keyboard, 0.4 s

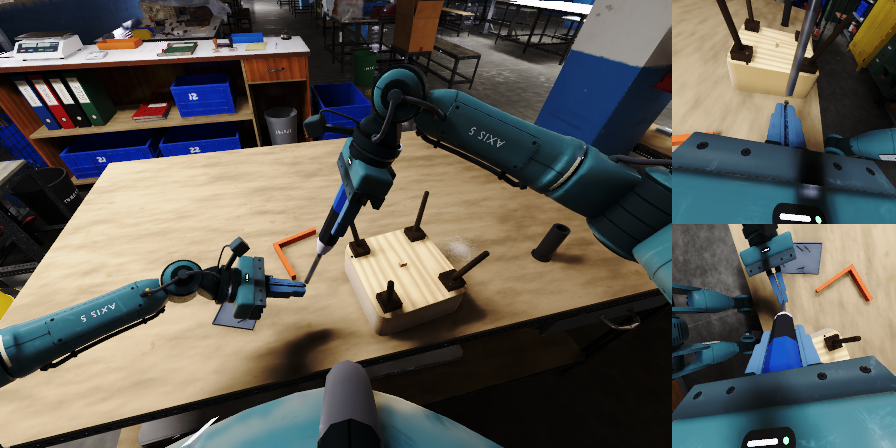R 3 308 337, -36 93 -8, -14 3 99, 31. L -76 480 320, 88 42 21, 23 0 -97, 2. Base. Head 2 43. Camera 598, 0 68 73, 100 0 0

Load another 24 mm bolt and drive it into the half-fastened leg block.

R> x31 L> d2 r8 w1 z3
